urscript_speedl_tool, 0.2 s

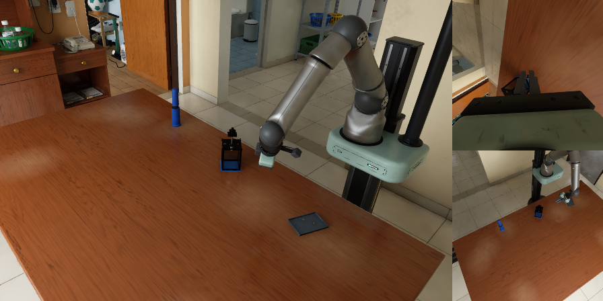R 174 712 1072, 7 83 55, -23 55 -80, 6. Base. Camera 848, 2 53 85, 100 -4 0

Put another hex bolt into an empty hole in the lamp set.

speedl(in_tool([-0.074, -0.059, 0.024, -0.16, -0.04, 0.70]), a=5)
rq_move(255)
set_base([0.000, 0.000, 0.00])
